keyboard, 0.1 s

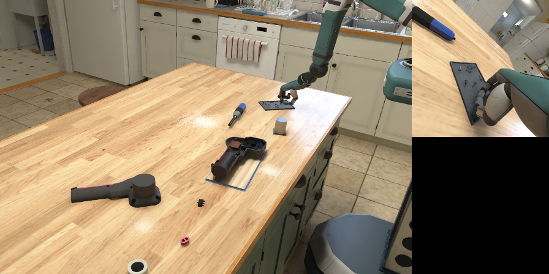R 403 643 1545, -3 100 3, -71 -4 71, 0, tips 18 38 106, 19 50 107, 7 44 65. Base. Camera 653, 2 47 88, 100 -4 0

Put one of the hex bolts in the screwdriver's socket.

> middle 0 1 -1
